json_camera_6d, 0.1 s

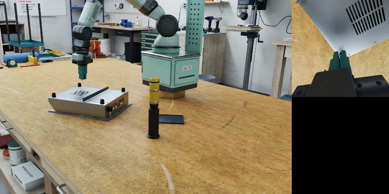R -326 -104 1485, -6 94 33, -64 22 -74, 6. Camera 1217, 1 -96 -29
{"arm": {"position": [-0.326, -0.104, 1.485], "rotation": [0.767, 0.256, -0.588, -0.638, 0.215, -0.739], "gripper": 0.006}}

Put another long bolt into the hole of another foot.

{"arm": {"position": [-0.335, -0.098, 1.493], "rotation": [0.757, 0.279, -0.591, -0.648, 0.211, -0.731], "gripper": 0.000}}
